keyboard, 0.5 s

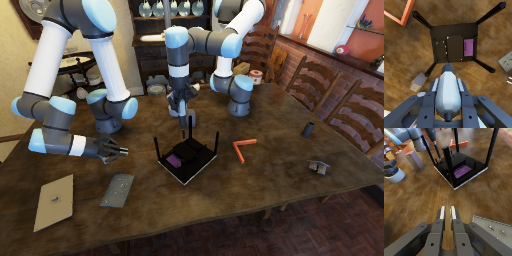R -307 569 500, 72 60 35, 26 23 -94, 10. L -46 418 625, 2 100 0, -74 2 -67, 32. Camera 1446, 0 66 76, 100 0 0

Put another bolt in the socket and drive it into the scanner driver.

R> a11 f20 s19 k2 e10 j17 L> d7 f21 w1 x10
